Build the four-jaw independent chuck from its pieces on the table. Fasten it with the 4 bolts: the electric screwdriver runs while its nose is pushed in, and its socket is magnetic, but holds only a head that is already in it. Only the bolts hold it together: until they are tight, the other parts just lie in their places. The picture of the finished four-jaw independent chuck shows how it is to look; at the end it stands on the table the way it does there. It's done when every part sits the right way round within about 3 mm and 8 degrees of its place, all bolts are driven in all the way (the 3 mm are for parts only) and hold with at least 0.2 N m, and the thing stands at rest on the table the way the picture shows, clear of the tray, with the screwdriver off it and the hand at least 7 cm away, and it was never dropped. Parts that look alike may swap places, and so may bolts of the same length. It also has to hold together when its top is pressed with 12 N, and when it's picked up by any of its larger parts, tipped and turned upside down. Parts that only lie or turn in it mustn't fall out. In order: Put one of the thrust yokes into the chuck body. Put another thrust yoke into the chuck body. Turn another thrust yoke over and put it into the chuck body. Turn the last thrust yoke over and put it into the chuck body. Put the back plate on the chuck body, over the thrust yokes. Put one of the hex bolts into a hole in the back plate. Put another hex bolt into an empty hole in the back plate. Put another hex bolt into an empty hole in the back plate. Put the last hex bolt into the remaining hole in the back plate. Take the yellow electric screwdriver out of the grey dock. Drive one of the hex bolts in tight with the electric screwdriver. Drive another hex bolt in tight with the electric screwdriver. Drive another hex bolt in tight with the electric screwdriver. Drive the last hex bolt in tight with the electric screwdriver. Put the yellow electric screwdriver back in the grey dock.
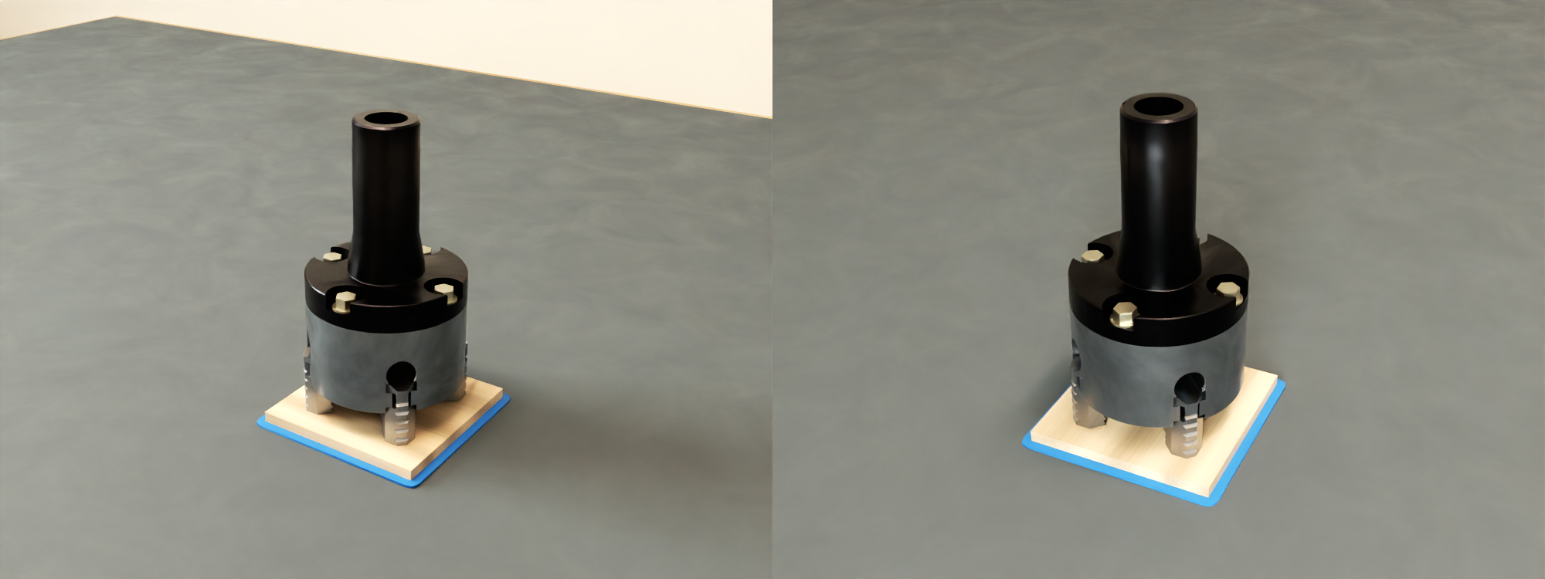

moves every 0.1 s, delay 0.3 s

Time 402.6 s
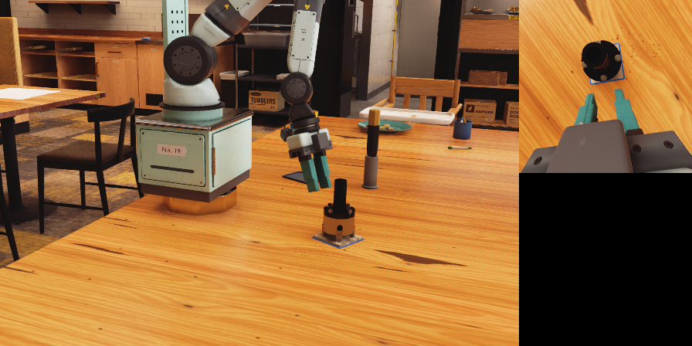C516 R535601573524594477426502433029e522466606

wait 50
R500497500
R501494501
R502488505501500500500
R505482510501499501500
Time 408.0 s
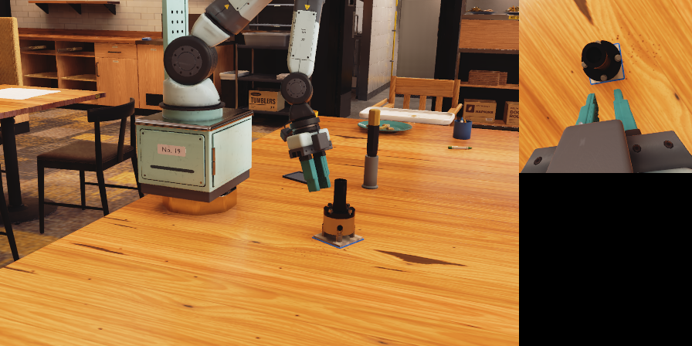C516 R535600573524594477426502433026e522465606

R510477518501498502500
R515475526502497502504
R519474534503497502500
R520474538503496503505
